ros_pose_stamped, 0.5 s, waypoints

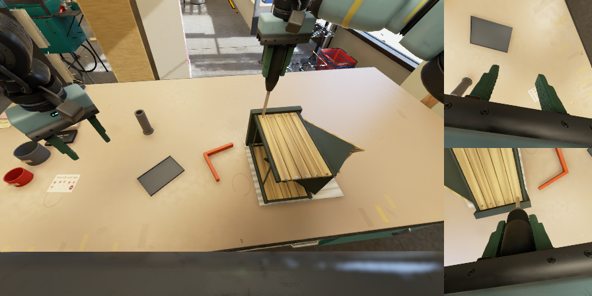R 618 -138 341, 1 0 -100, -11 99 0, 36. L 421 301 272, -1 1 -100, -73 68 1, 60. Base. Head 0 52. Camera 177 0 573, 61 0 -79, 0 -100 0
right_pose: {position: {x: 0.6179, y: -0.1383, z: 0.3407}, orientation: {x: -0.056, y: 0.998, z: 0.001, w: 0.005}}
right_gripper: {position: 0.0358}
left_pose: {position: {x: 0.4209, y: 0.3007, z: 0.2718}, orientation: {x: 0.398, y: -0.917, z: -0.004, w: 0.001}}
left_gripper: {position: 0.0598}
base: {forward: 0.0000, left: 0.0000, turn_left: 0.000}
head: {pan: -0.001, tilt: 0.908}

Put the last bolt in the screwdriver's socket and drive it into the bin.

right_pose: {position: {x: 0.6198, y: -0.1384, z: 0.3409}, orientation: {x: -0.056, y: 0.998, z: 0.002, w: 0.005}}
right_gripper: {position: 0.0259}
left_pose: {position: {x: 0.4204, y: 0.3008, z: 0.2721}, orientation: {x: 0.398, y: -0.917, z: -0.003, w: 0.001}}
base: {forward: 0.0000, left: 0.0001, turn_left: 0.000}
